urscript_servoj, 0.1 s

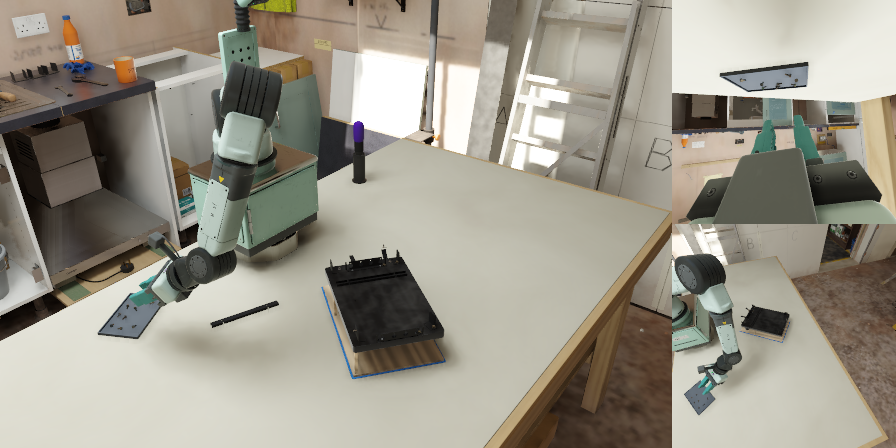R joints 32 62 -22 116 -50 44 -26, 75 -403 99, -79 -29 -53, 42 -90 -13, 28. Camera 1074 -874 838, -59 64 -50, 75 66 -3
servoj([0.5533, 1.0814, -0.3833, 2.0290, -0.8798, 0.7604, -0.4611])
rq_move(178)

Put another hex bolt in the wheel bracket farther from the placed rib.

servoj([0.4675, 1.2828, -0.5114, 1.9934, -0.9943, 0.6916, -0.2411])
